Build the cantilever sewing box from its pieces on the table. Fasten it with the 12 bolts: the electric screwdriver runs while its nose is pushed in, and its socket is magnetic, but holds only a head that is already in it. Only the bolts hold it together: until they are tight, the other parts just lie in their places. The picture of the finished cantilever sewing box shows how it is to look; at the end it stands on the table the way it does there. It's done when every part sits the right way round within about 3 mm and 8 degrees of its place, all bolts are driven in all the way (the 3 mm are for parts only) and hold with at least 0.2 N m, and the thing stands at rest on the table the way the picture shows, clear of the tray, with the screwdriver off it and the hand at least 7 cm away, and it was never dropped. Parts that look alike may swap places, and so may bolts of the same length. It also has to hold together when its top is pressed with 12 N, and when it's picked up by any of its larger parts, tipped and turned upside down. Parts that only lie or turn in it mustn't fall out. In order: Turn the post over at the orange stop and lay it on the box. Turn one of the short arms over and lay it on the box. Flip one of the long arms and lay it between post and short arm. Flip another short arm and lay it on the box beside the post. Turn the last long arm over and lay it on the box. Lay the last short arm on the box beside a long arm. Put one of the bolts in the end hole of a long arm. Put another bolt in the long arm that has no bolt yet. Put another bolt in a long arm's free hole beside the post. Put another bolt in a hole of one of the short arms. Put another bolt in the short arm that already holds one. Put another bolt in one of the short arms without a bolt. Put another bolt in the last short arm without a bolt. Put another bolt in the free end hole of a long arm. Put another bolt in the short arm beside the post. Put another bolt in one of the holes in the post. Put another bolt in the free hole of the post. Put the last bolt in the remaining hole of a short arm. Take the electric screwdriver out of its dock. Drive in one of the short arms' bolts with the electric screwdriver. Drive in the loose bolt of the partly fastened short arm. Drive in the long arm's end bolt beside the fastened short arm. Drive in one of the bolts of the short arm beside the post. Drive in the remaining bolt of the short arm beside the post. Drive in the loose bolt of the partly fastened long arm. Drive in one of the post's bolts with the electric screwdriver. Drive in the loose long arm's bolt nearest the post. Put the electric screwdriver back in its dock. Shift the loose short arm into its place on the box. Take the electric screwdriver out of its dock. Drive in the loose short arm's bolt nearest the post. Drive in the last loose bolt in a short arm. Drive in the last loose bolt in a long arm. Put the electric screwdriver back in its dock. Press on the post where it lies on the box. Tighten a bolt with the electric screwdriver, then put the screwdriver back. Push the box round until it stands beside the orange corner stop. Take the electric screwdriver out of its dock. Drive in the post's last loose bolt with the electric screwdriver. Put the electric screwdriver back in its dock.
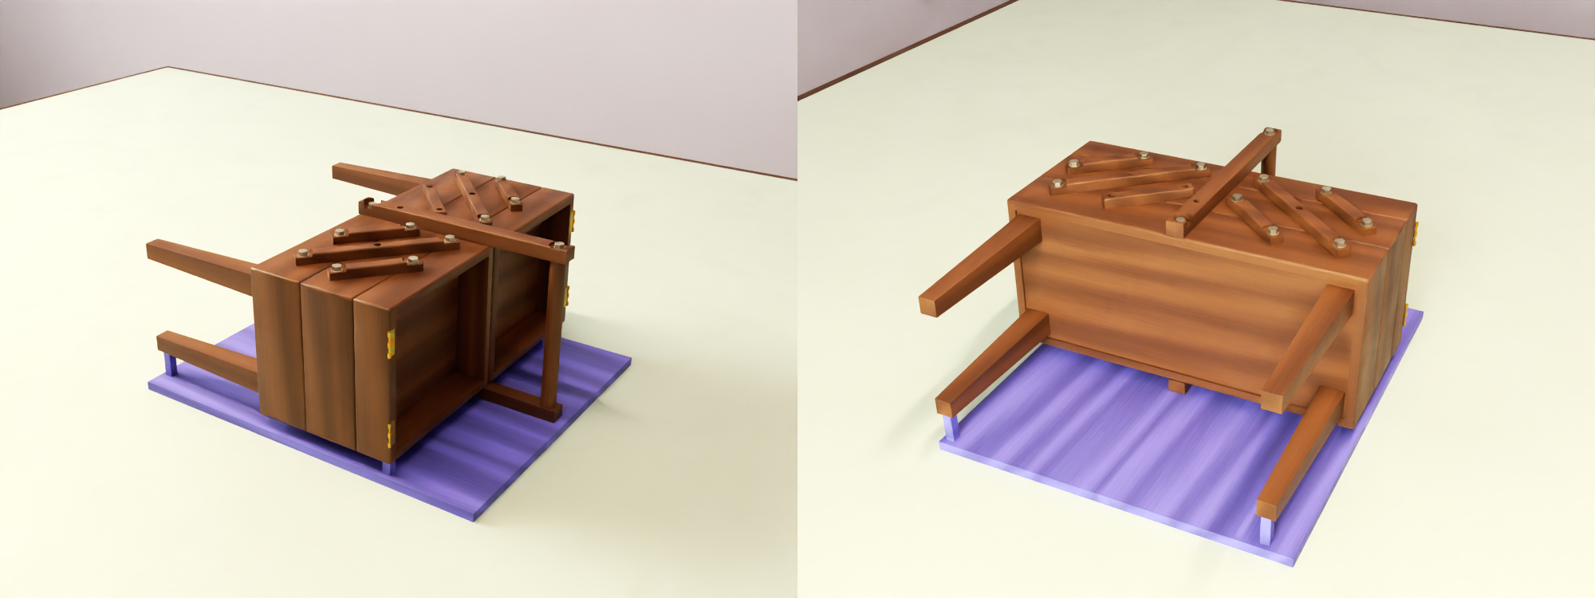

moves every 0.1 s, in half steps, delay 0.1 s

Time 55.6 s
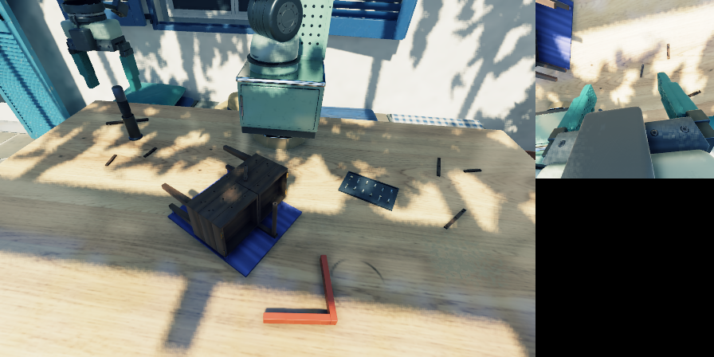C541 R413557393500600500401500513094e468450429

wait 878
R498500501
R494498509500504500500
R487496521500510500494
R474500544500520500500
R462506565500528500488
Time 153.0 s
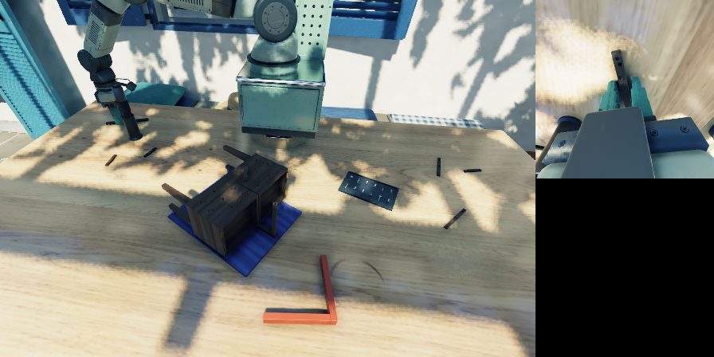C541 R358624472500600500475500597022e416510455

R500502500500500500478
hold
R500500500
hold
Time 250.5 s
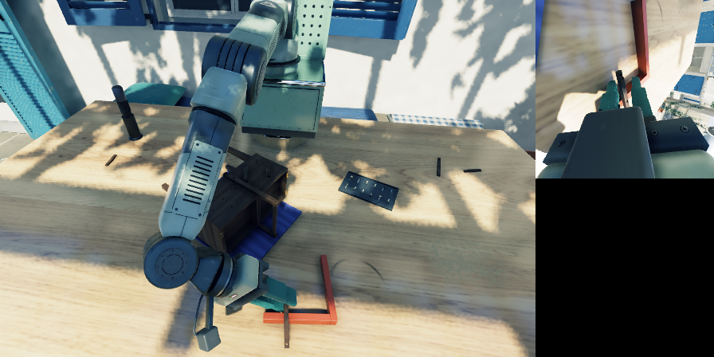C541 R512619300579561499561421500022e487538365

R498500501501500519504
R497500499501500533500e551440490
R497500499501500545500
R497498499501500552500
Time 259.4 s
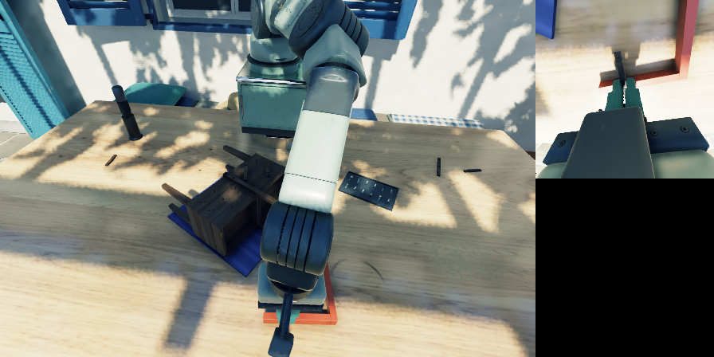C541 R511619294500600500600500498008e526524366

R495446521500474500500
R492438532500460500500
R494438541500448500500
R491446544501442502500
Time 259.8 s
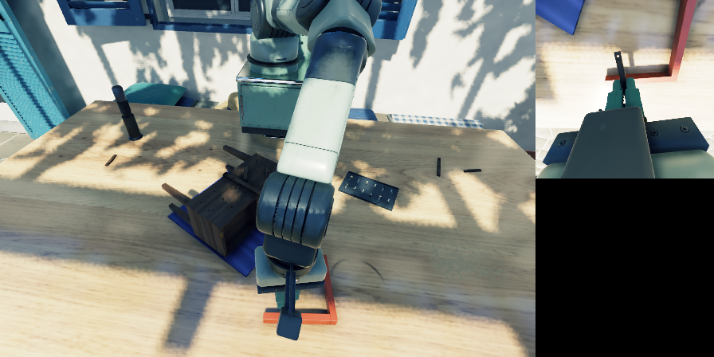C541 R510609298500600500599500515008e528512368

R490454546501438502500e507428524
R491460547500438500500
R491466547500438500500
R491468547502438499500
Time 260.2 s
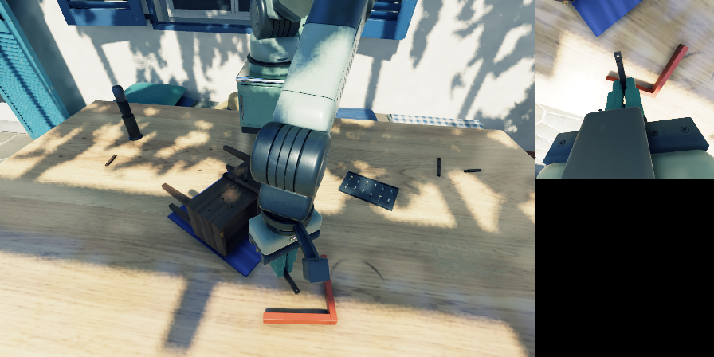C541 R508599307500600499584500555008e529496373

R490472546503440501500
R490474546501440502500
R490478546500438500500
R490478546502440499500
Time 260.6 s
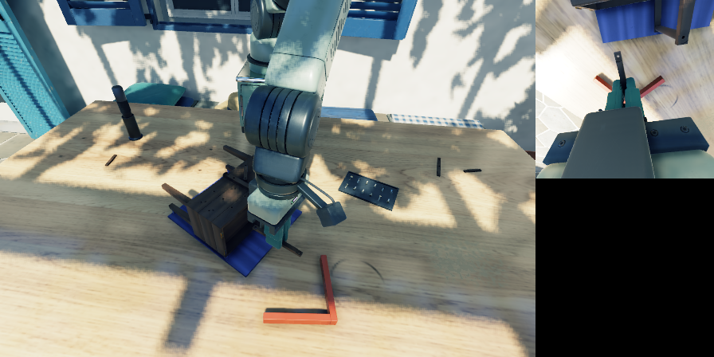C541 R506593317500600499552501585008e526484378

R490480546502440499500
R491482544500440500500
R491484547500440500500
R493484546500440500500
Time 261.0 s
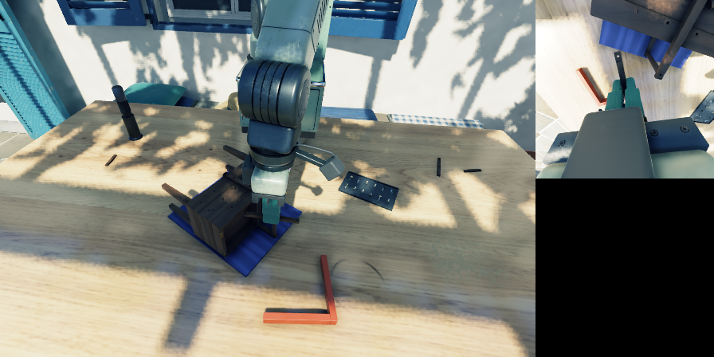C541 R504589327500600500511500599008e521474383

R490486546500438500500
R491488544500440500500
R491490544501440502500
R491492547501440502500
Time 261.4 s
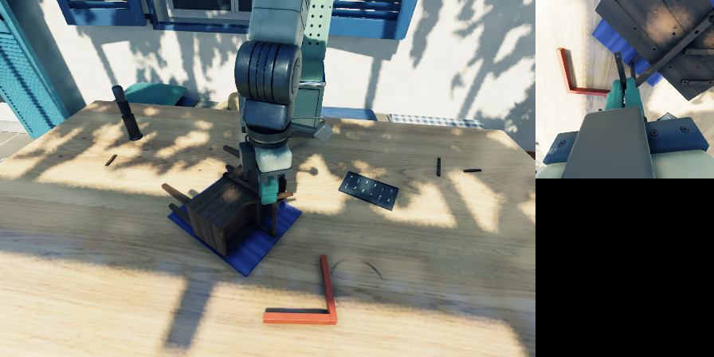C541 R502586336500600499468501595008e515467389

R490494546502440499500
R488496547502440499500
R488496547500438500500
R491498547500440500500
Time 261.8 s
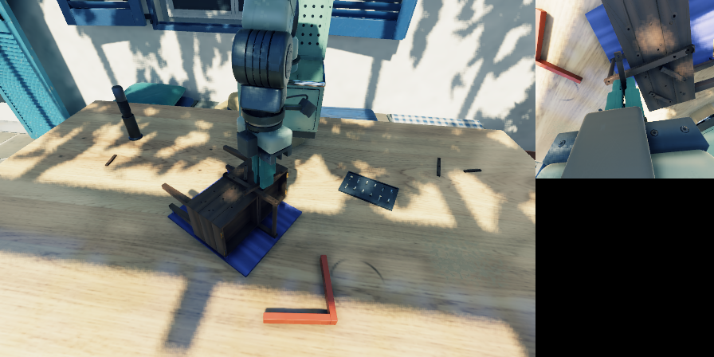C541 R500585345500600500431500573008e509461394

R490502546500440500500
R491506547501438502500
R491510547503440501500
R493516543502442499500
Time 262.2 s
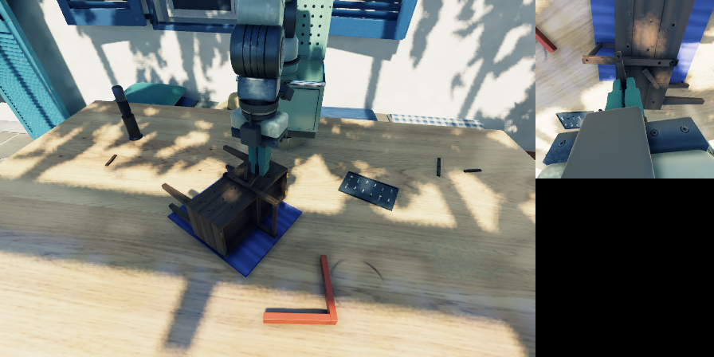C541 R497586355500600500407500536008e504458398

R491522540500446500500
R494524533500458500500
R496520522500474500500
R498514511500486500500
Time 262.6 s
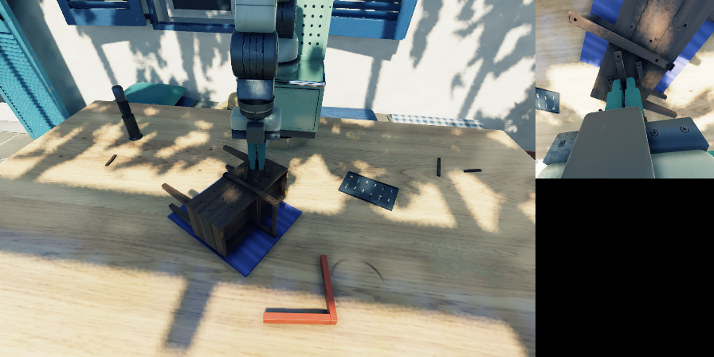C541 R496590363500600500400500499008e499457399

hold
hold
R500500500
hold
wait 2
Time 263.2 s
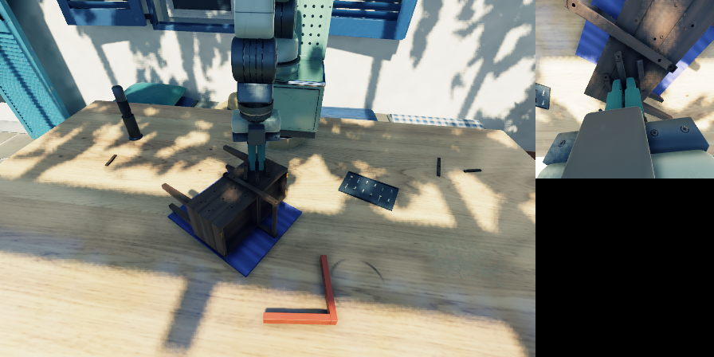C541 R495591365500600500400500493008e498458398

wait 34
R500502500
R500504500
R500508500
R500512500
R501512502
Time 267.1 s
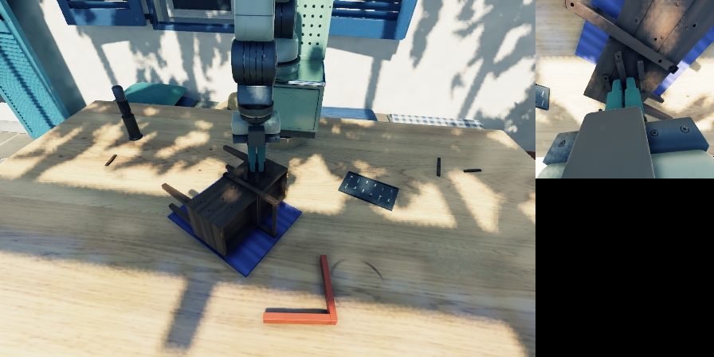C541 R496593365500600500400500493008e498459397

R501510502500498500500
R498506501
R498504501
R500504500
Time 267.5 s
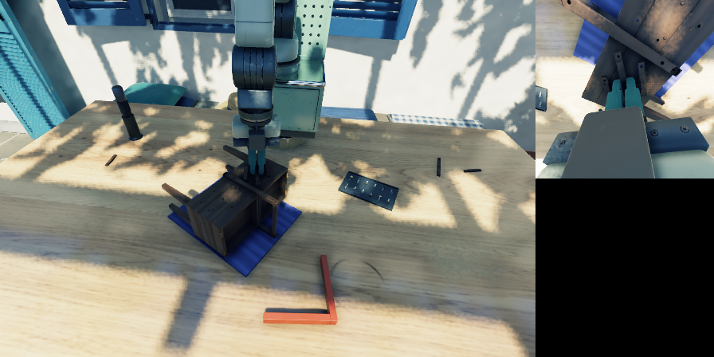C541 R495594365500600500400500492008e498460395

hold
R500504500
hold
hold
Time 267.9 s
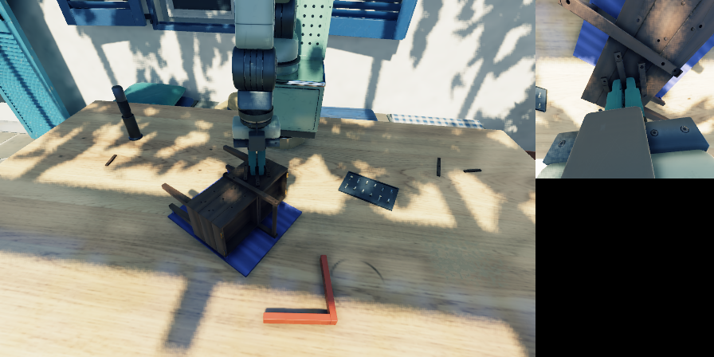C541 R496595365500600500400500492008e498460395

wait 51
R500502500500500500515
R500502500500500500507
hold
hold
R500498500
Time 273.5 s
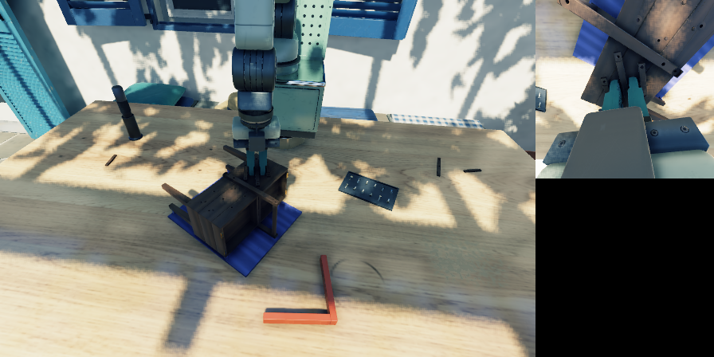C541 R496595365500600500400500492015e498461395

R500496500
R500494500
R500490500
R498486501
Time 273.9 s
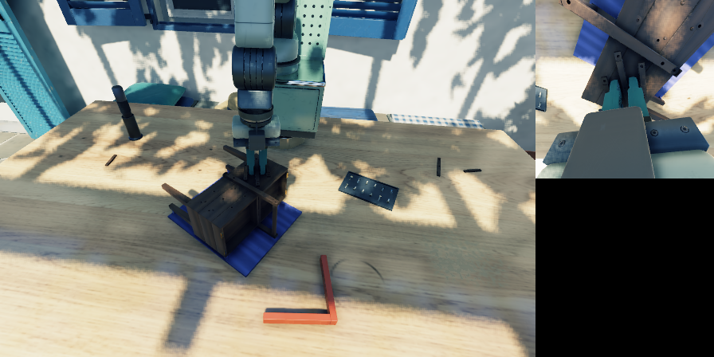C541 R496594365500600500400500492015e498460395

R489482502
R474480508500502500503
R449480520
R426480530500502500505
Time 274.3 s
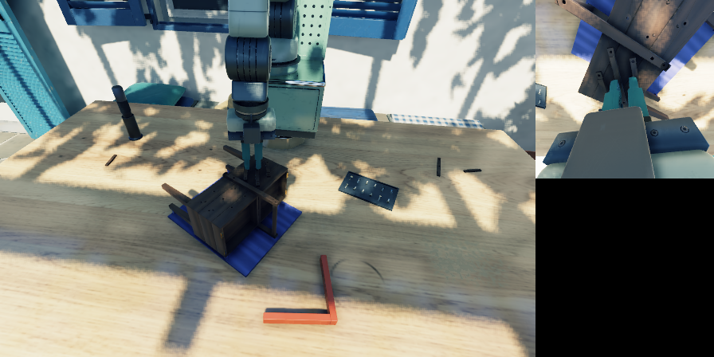C541 R492591366500600500400500493015e496458398

R411488536500502500500
R403498539500504500503
R399504539
R399508539500504500500
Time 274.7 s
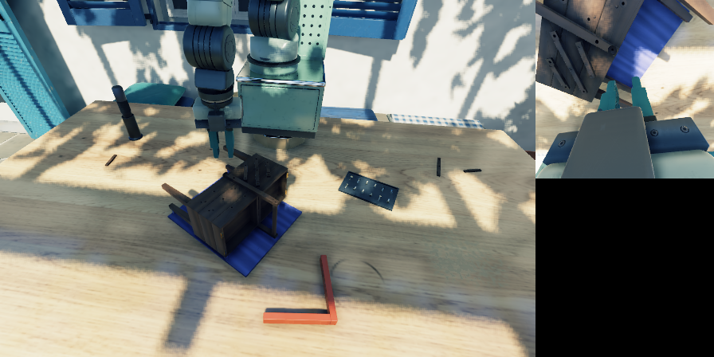C541 R473589373500600500400500495023e485455405

R397510541
R398514542501504502505
R400514541
R403514539500504500503
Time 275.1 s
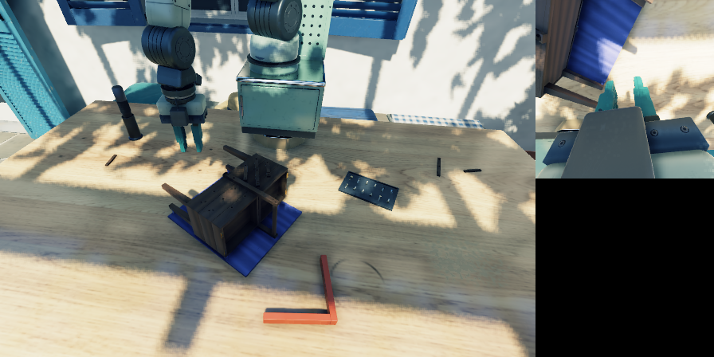C541 R452591382500600500400500498028e471457410

R402516540
R402518540500504500500
R402520540
R400520541501504502505
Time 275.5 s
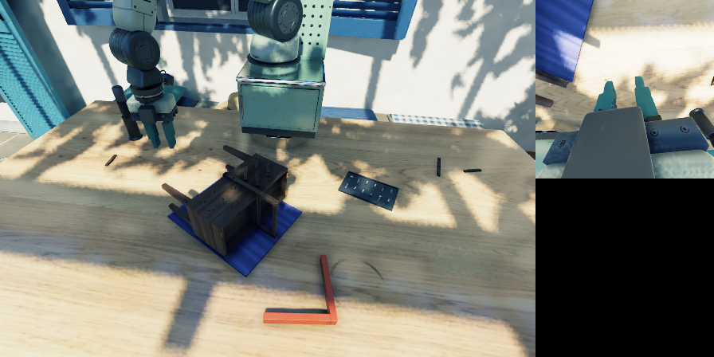C541 R431594390500600500400500500031e457462416

R402522537
R400524538501504502500
R402526537
R402528537498502501505
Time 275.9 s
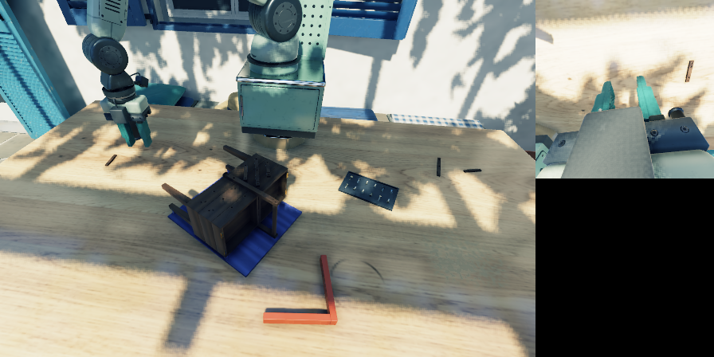C541 R411599398500600501400500502036e445469422

R403530539498504501500
R406532537
R408534536500504500500
R413538532500502500503
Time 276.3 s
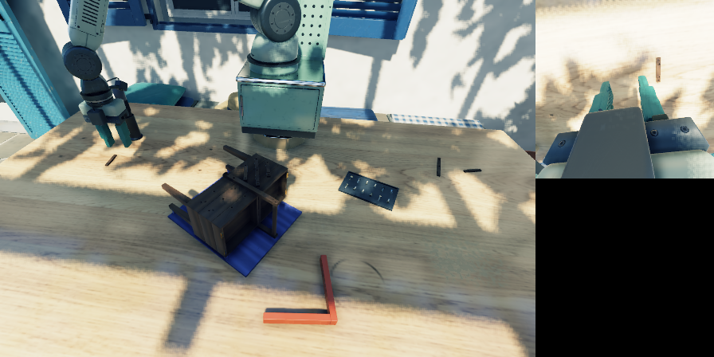C541 R391605405500600500400500504041e433479429

R430540525501502502500
R449538518
R469530511
R483520507
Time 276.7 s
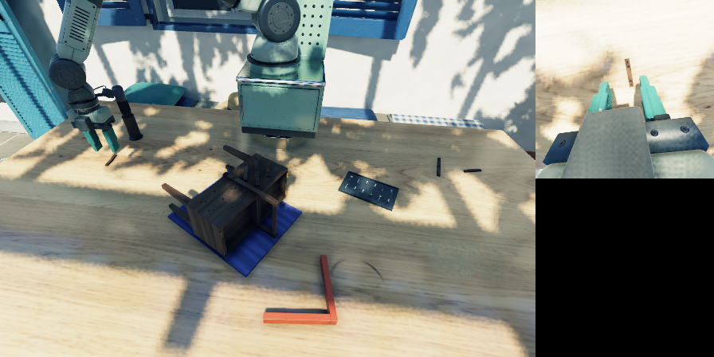C541 R377613411500600500400500506044e425491433

hold
hold
hold
hold
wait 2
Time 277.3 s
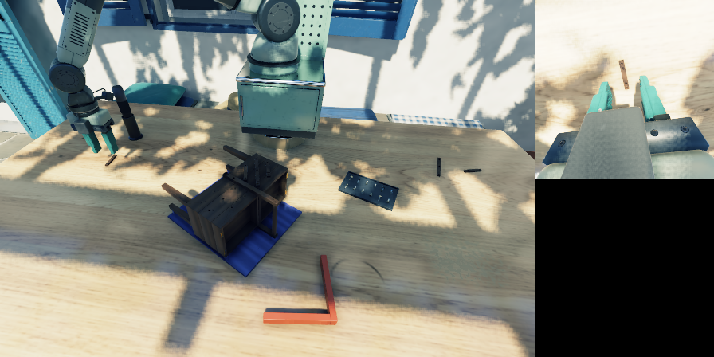C541 R376615411499600500400499506044e424494433

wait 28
R501504497500502500495
R500508493
R500514486500500500482
R498524479
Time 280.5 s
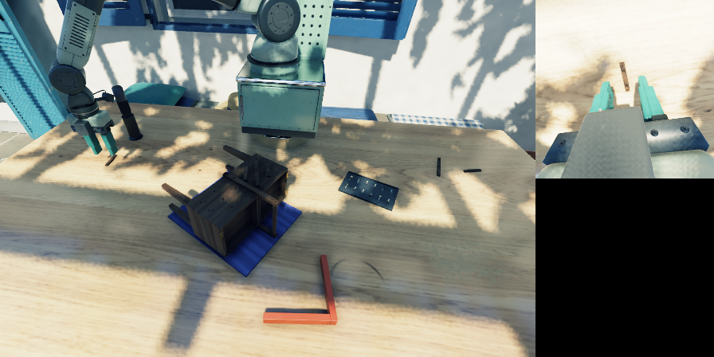C541 R376616410499600500400499506033e424494433

R498532475500500500493
R498530479
R499526484
R498520494
